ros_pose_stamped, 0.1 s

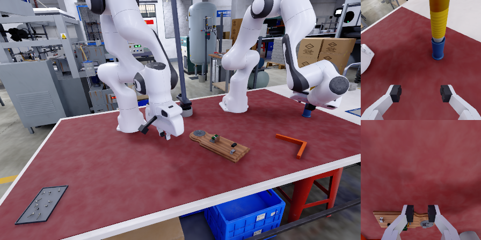R 453 -225 136, 1 1 -100, -88 -47 -1, 22. L 405 564 136, -71 42 -57, 62 75 -22, 62. Camera 1099 -321 519, -87 22 -44, 28 96 -6
right_pose: {position: {x: 0.4535, y: -0.2254, z: 0.1357}, orientation: {x: -0.856, y: 0.516, z: -0.002, w: 0.006}}
right_gripper: {position: 0.0220}
left_pose: {position: {x: 0.4050, y: 0.5635, z: 0.1365}, orientation: {x: -0.347, y: -0.814, z: -0.060, w: 0.461}}
left_gripper: {position: 0.0623}

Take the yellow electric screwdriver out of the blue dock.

right_pose: {position: {x: 0.4501, y: -0.2686, z: 0.1447}, orientation: {x: -0.856, y: 0.517, z: -0.002, w: 0.002}}
left_pose: {position: {x: 0.3873, y: 0.6036, z: 0.1294}, orientation: {x: -0.315, y: -0.744, z: -0.162, w: 0.566}}
